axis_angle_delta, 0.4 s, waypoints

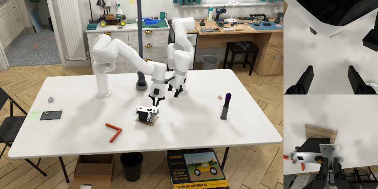R 422 75 911, 22 -14 -96, 32 95 -6, 13. L 366 205 956, 10 -28 -96, -94 -34 0, 80. Camera 1769 -90 1938, -82 4 -58, 6 100 -2

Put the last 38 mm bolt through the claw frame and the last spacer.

right position: 0.0 0.0 -0.7; gripper: 0.0
left position: 0.0 0.0 0.0
